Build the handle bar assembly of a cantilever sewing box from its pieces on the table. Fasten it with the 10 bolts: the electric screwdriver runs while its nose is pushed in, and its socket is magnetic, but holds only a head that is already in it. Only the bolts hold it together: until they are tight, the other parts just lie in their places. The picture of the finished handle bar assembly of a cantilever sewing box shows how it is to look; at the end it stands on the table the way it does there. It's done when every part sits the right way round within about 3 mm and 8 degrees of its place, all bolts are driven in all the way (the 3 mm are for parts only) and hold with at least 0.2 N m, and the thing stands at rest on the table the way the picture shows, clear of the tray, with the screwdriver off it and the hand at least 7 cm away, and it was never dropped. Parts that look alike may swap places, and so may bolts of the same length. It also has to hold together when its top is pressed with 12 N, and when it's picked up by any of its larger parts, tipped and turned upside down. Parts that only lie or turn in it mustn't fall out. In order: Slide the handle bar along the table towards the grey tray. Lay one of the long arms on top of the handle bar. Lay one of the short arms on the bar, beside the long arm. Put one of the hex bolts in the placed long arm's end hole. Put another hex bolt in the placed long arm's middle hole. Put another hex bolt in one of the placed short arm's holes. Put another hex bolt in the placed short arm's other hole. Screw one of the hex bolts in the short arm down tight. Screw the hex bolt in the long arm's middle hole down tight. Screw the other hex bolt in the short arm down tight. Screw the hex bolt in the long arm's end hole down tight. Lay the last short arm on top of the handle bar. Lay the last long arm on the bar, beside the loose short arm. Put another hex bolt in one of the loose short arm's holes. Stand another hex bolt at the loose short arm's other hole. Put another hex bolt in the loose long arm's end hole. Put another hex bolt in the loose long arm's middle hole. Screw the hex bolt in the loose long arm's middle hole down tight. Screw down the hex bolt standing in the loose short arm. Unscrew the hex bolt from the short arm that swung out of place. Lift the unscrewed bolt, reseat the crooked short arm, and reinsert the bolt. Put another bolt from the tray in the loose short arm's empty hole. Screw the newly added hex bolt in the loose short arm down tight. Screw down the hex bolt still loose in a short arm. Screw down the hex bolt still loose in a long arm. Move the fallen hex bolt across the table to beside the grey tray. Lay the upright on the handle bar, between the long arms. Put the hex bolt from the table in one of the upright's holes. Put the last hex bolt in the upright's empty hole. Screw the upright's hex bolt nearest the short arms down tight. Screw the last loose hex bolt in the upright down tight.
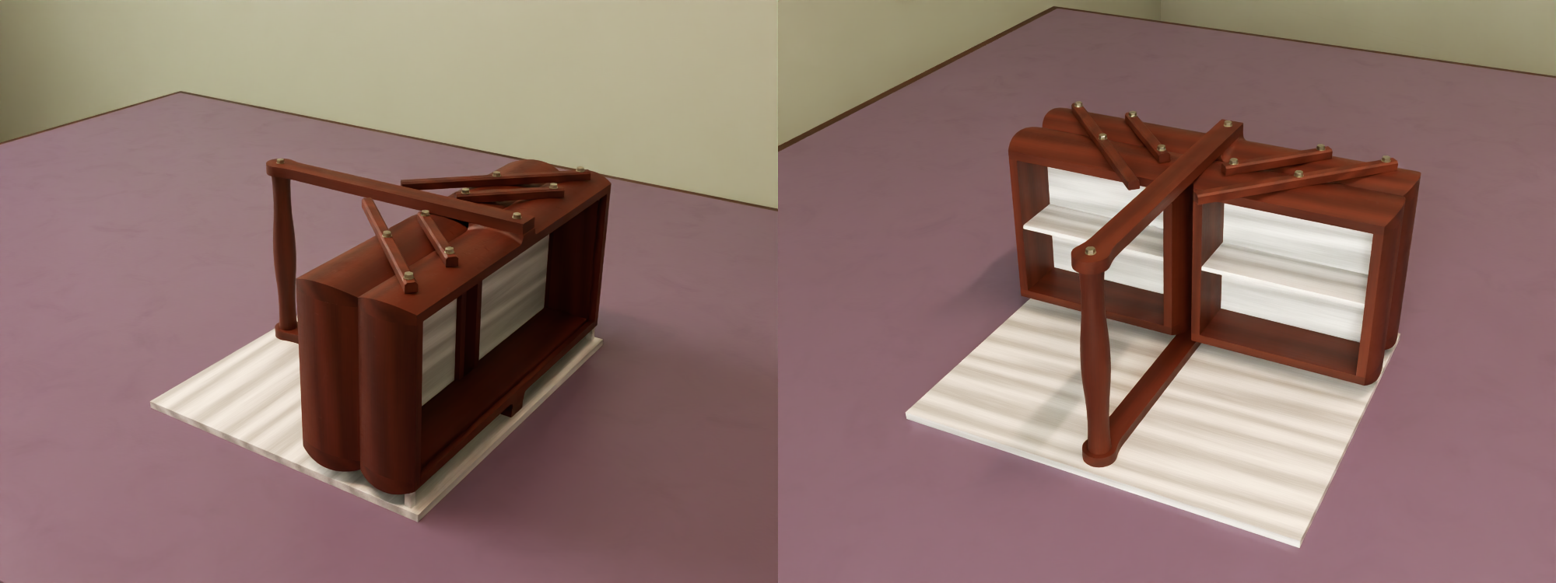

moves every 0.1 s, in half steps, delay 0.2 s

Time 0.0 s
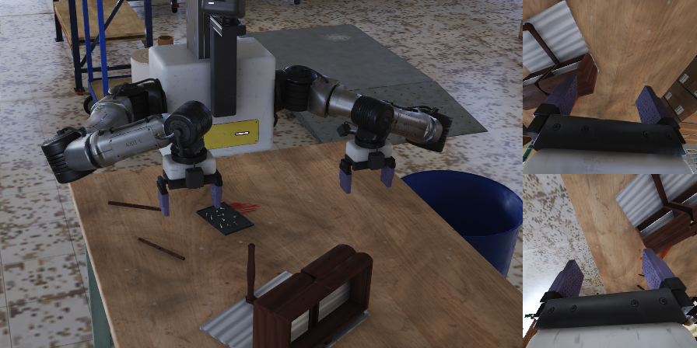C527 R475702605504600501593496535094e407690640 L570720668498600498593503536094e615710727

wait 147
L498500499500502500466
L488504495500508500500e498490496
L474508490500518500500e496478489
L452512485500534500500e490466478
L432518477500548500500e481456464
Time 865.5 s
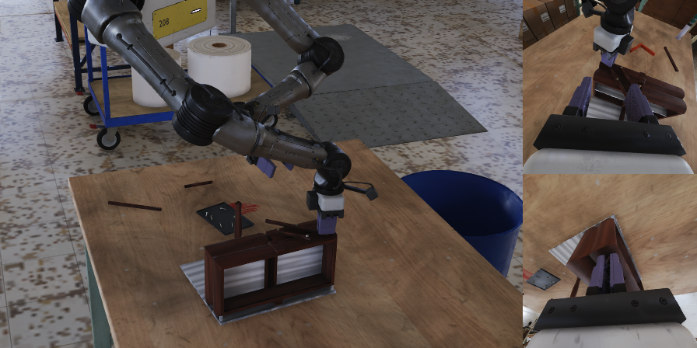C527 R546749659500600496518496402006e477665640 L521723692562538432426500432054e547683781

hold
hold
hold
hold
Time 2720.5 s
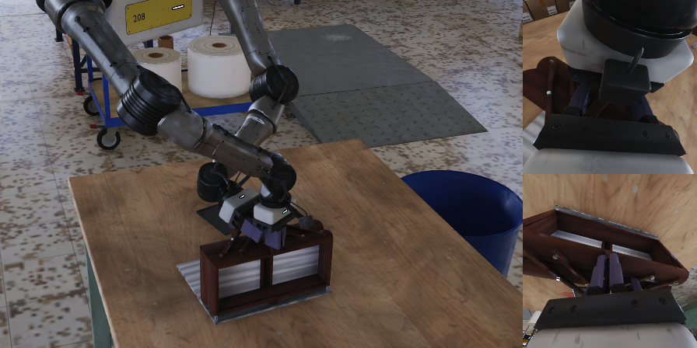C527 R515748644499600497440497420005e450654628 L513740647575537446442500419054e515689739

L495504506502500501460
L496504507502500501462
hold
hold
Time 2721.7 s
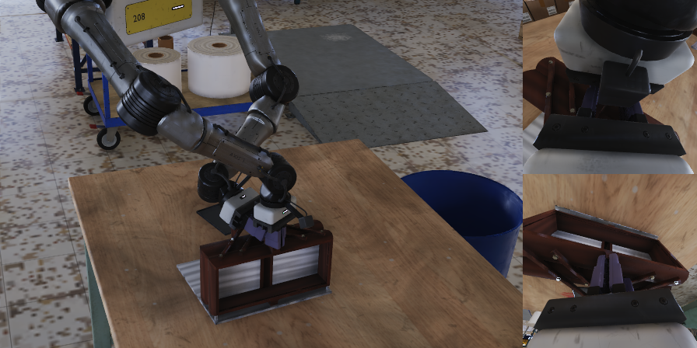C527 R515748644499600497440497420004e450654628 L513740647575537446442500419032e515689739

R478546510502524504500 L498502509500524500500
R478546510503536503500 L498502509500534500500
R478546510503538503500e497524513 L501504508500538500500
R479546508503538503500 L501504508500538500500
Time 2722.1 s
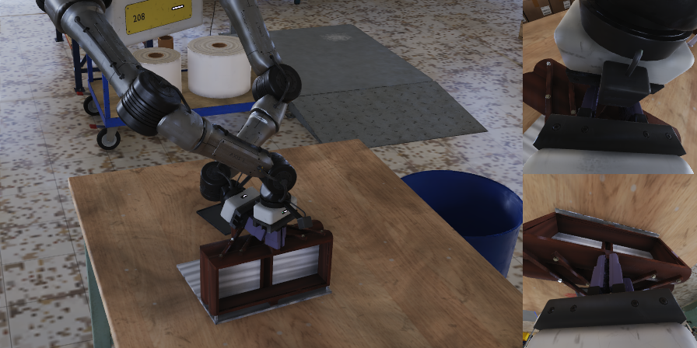C527 R515748644498600497429497430004e450655628 L513740648567538436430500428032e520687742

R479546508503538503500 L501504508499538502500
R479544508503538503500 L501504508499538502500
R479544508503538503500 L502504507500538500500
R481544510504538501500 L502502507500538500500
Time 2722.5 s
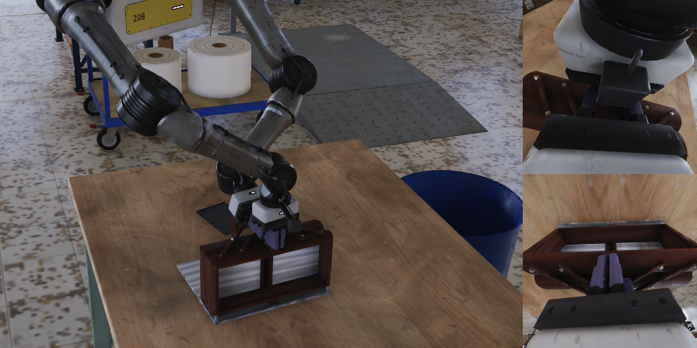C527 R515748645497600497414496449005e450655629 L514740648549538421415500447032e530683748

R481544510504538501500 L502502507500538500500e538472512
R481544510503538500500 L502502507499538502500
R481544510502538501500 L503502505499538502500
R481544510503536500500 L503502505499536502500
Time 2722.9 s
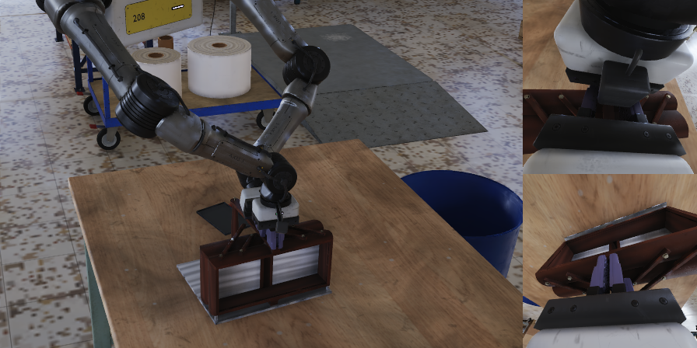C527 R515748645497600499403497475005e449656629 L515740649525538411404500473032e538677750

R481544513503536500500e495524512 L503502505499536502500
R481544513503536500500 L503500505499534502500
R481544513503532500500 L503500505499532502500e508496509
R482544511503530500500 L502500504500528500500
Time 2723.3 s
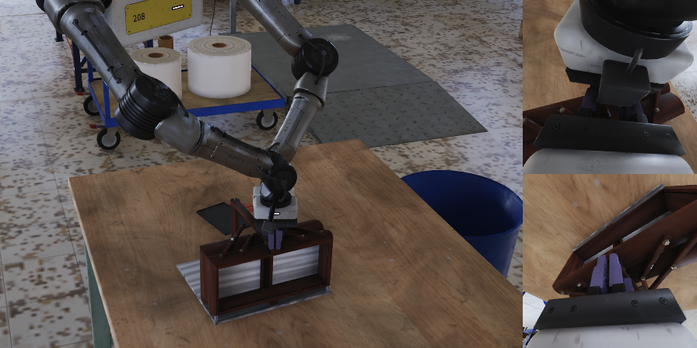C527 R515748645496600499400496503004e449657629 L516740649499537407400500501032e542675754

R482544511503530500500 L503502503502528501500
R482544511503532500500 L503502503502530501500
R482544511503534500500 L503502503502532501500
R484544510502536501500 L503502503502534501500
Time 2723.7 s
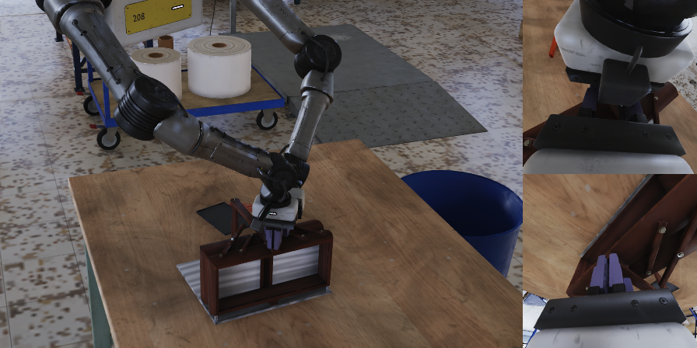C527 R515748646497600501403497525004e448658629 L517740649478537410403500523032e545668748

R482544508502528501500 L503502503502528501500
R482544508500514500500
hold
hold
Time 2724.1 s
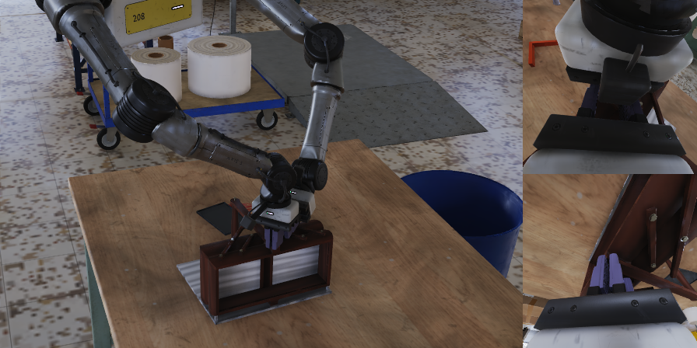C527 R515748646497600503411497545005e448659629 L518740649460537416410500543032e545659737

hold
L502502504502500501522
hold
hold
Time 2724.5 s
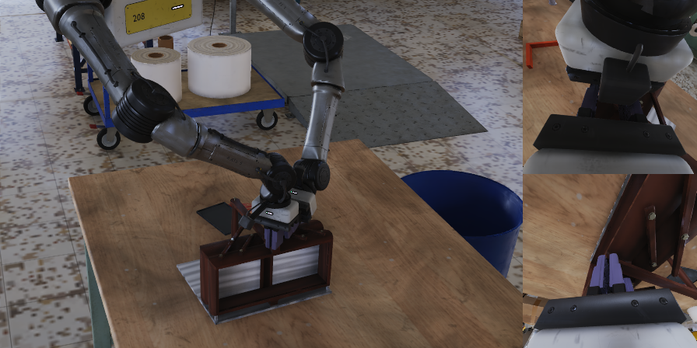C527 R515748646498600502411497546005e448659629 L518740649459537416410500544032e545659737

hold
L496502505
hold
L495502506
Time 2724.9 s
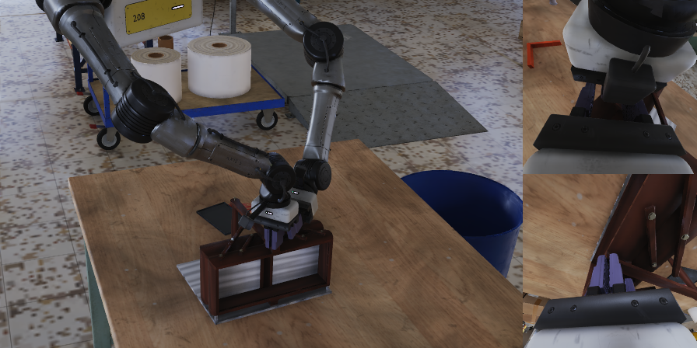C527 R515748646498600502411498546005e447659628 L519740649459537417410500544054e545659737

hold
R484542510 L498502509
R485538508 L501498514
R488532508 L506492524e517498526
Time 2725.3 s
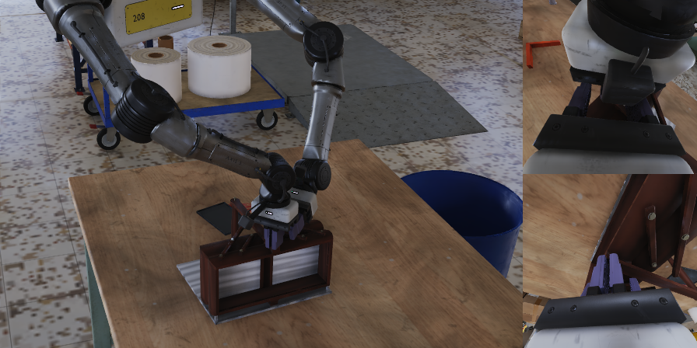C527 R515748646499600502411498546005e447659628 L519740649459537417410499544054e545659737

R489526506 L512486535
R492520506 L517482544e531488546
R495514506 L523478544
R499508504500500503514 L523480544
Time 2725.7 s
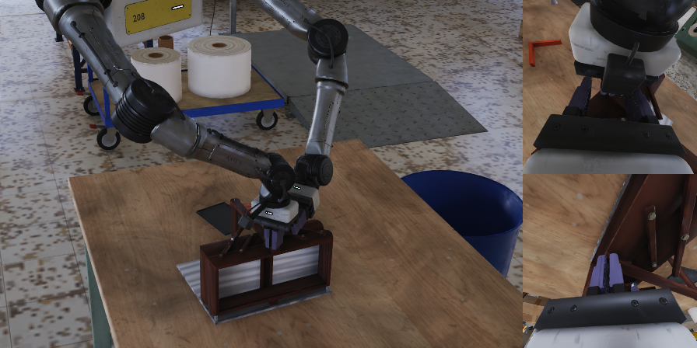C527 R515748646498600502411498546005e447659629 L521737654459537417410499544054e550657744

R500504503500500503507 L518480537
R502498504 L513482533
R502496504 L510488522
R502494501e505490497 L506494511
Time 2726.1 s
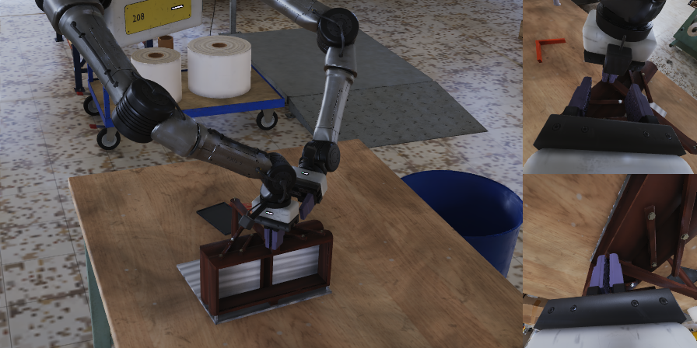C527 R515748646497600502411496546005e448659629 L525732662459537417410499544054e556652752

L502500504
hold
hold
L500502500
